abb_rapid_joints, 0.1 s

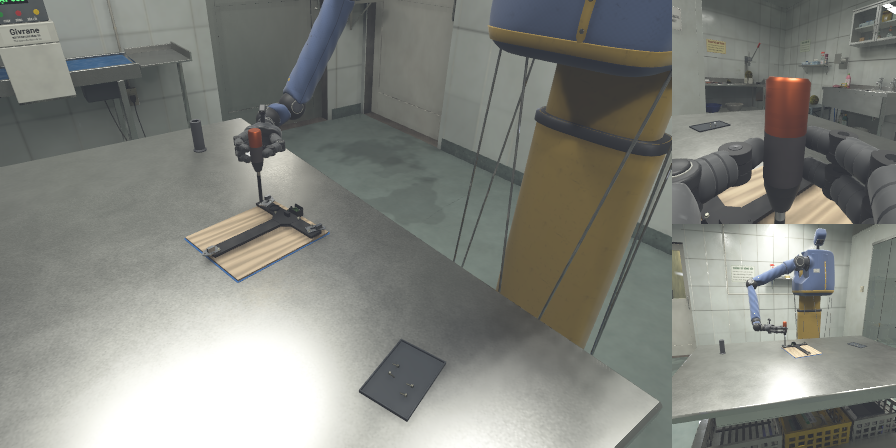R joints 8 69 -63 78 38 58 159, 598 -526 175, 56 83 0, 83 -56 0, 28, tips 0 -26 176, 15 24 177, -15 25 178. Torso joints 941. Base. Camera 1064 524 669, -48 -69 -54, -82 57 0
MoveAbsJ [8.1,69.3,-62.8,77.9,38.2,58.3,159.3], vmax, fine, tool0;
g_MoveTo 28.0;
Set_thumb [0.0,-25.9,176.4];
Set_index [15.2,24.5,177.4];
Set_middle [-15.2,24.7,177.6];
Set_torso [941.4];
Set_base [0.0,0.0,0.0];

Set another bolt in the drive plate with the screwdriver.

MoveAbsJ [8.1,69.2,-62.8,77.8,38.1,58.4,159.2], vmax, fine, tool0;
g_MoveTo 13.1;
Set_thumb [0.0,-5.7,169.2];
Set_index [15.2,7.9,171.7];
Set_middle [-15.2,9.1,172.6];
